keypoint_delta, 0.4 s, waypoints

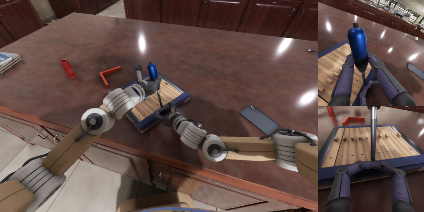R 10 515 412, -44 41 80, 88 0 48, 0, tips 0 -4 130, 0 5 130. L 3 370 450, 48 30 82, 85 -36 -37, 24, tips 0 -6 151, 0 -46 156. Base. Head -8 50. Camera 546, 0 77 64, 100 0 0

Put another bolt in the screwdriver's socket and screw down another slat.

R500500501500501500500501500t500504497i500494497 L497488504487506506512496495t502444449i498576479 B500500500
